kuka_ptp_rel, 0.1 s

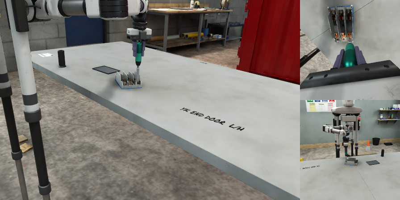R joints 76 94 -90 115 -85 88 -36, 658 -138 930, -2 1 -100, 97 -26 -2, 30. Torso joints 657. Base. Camera -193 -1081 1210, 65 65 -38, 72 -70 4

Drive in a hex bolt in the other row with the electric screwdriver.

GRIP(0.5)
